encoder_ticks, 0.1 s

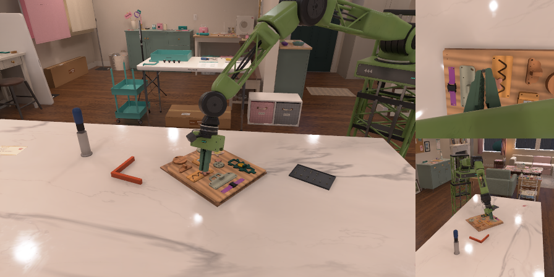R joints 14 74 62 26 31 -51, 1133 -218 53, 31 15 -94, 29 -95 -6, 6. Torso joints 816. Base. Camera 1661 376 593, -60 -65 -45, -74 68 0
2210,2892,2751,2340,2401,1464,6,816,0,0,2048

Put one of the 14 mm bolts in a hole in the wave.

2214,2911,2730,2377,2355,1420,0,816,0,0,2048
